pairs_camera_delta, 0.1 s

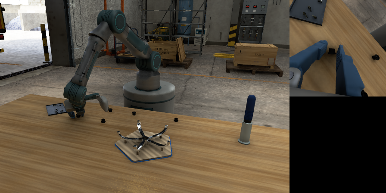R -332 87 1190, -16 42 89, 94 -20 26, 31. Base. Camera 1265, 1 -94 -34

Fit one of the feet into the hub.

position x=+0 y=+0 z=+0 rotation rx=+0.1 ry=-0.1 rz=+0.3 grip=-17 | base forward=+0 left=+0 turn_left=+0.0
